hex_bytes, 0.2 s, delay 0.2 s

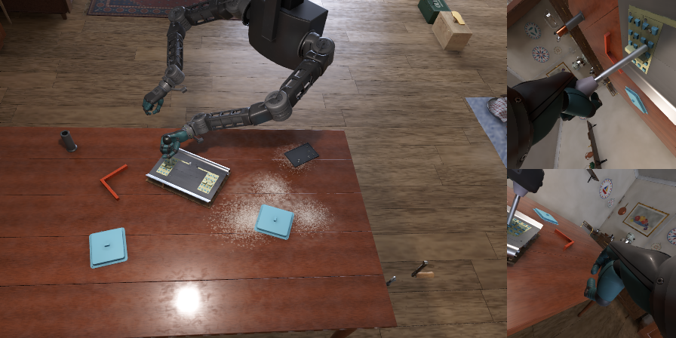R -385 1324 1276, -28 91 -32, -60 -42 -68, 3, tips 17 34 106, 18 60 108, 6 44 74, -10 40 66. L -268 1252 967, -17 7 -98, 98 -5 -18, 0, tips 36 -63 103, 20 -35 70, 6 -33 70, -9 -31 65. Base. Camera 1419, 6 80 59, 100 -8 0

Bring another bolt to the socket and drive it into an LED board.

800800800800800800F94800800800800800800800800800800800800812800802800800800FFF8008008008008008008008008008148017FF800800800
